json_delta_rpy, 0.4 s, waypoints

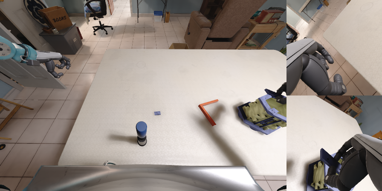R 382 -535 203, 0 0 -100, 77 -64 0, 7, tips 18 32 106, 18 63 107, 6 44 66. L 541 395 190, 0 0 -100, -98 19 0, 19, tips 17 -24 106, 17 -71 108, 6 -44 74. Base. Head 0 55. Camera 168 0 523, 57 0 -82, 0 -100 0

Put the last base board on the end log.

{"right": {"position": {"x": -8.8, "y": -84.7, "z": -13.1}, "rotation": {"roll": -0.7, "pitch": 0.0, "yaw": -28.6}, "grip": 0.00, "thumb": {"thumb_x": 0.9, "thumb_y": 2.9, "thumb_z": -0.2}, "index": {"index_x": 0.0, "index_y": -2.4, "index_z": -0.4}, "middle": {"middle_x": 0.0, "middle_y": -0.3, "middle_z": 0.0}}, "left": {"position": {"x": -0.2, "y": -0.5, "z": 0.2}, "rotation": {"roll": -0.3, "pitch": 0.1, "yaw": 0.4}, "thumb": {"thumb_x": -0.2, "thumb_y": 0.2, "thumb_z": -0.2}, "index": {"index_x": -0.1, "index_y": 0.0, "index_z": -0.1}, "middle": {"middle_x": 0.0, "middle_y": 0.0, "middle_z": 0.1}}}
